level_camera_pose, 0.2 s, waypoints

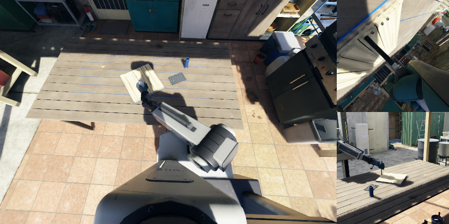R -181 748 555, 29 7 95, -94 21 27, 0, tips 34 65 102, 18 32 75, 5 29 74, -8 26 68, -20 27 69. Base. Camera 884, 0 93 36, 100 0 0
R455687389529507595406521527000t500500500i500500500m500500500r500500500l500500500 B500500500

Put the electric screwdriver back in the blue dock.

R455686389529506595406521527000t498502499i501500499r501501489l503500483
